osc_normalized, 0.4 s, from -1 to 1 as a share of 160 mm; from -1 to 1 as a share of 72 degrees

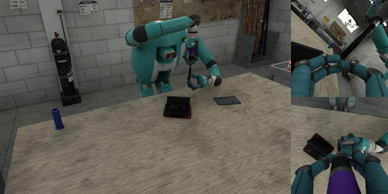R 441 -2 271, -4 2 -100, -17 99 3, 20, tips 0 -20 145, 12 16 146, -12 20 145. L 436 -6 136, -4 -98 17, -72 15 68, 0, tips 0 5 129, 12 -7 130, -12 -3 130. Base. Camera 1411 -722 664, -81 35 -47, 41 91 -3

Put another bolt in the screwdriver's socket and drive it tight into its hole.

[0.000, 0.005, 0.004, 0.000, 0.000, -0.268, 0.91, 0.000, 0.000, 0.000, 0.000, 0.000, 0.000, 0.000, 0.000, 0.000, 0.000, 0.000, 0.000, 0.000, 0.000, 0.000, 1.00, 0.000, 0.000, 0.000, 0.000, 0.000, 0.000, 0.000, 0.000, 0.000, 0.000, 0.000, 0.000]
